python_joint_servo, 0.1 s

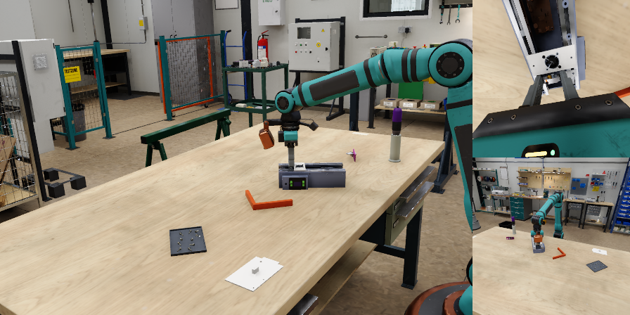R joints 12 11 99 -2 71 -34, 736 -152 843, -1 -1 -100, -37 93 0, 35. Base. Camera 182 1325 1361, 45 -84 -30, -89 -45 -5
arm.servo_j([0.213, 0.197, 1.721, -0.029, 1.236, -0.592])
arm.gripper.move(0.035)
base.move(0.000, 0.000, 0.000)

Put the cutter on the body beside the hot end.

arm.servo_j([0.214, 0.196, 1.718, -0.029, 1.240, -0.593])
